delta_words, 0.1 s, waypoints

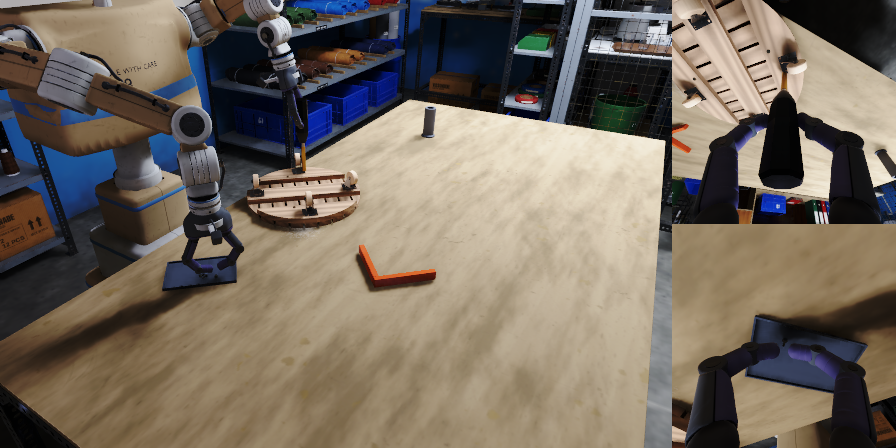R -252 585 792, 0 100 0, -92 0 -40, 8, tips 0 -13 130, 0 12 131. L -96 423 1259, 25 97 -4, 10 2 100, 26, tips 0 21 145, 0 -22 146. Base. Camera 606, 0 51 86, 100 0 0

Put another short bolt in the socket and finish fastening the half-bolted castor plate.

R left 1 away 1 open 1t500500500i500500500 L down 2 away 1 tipaway 0 close 14t500469485i500545471 B500500500
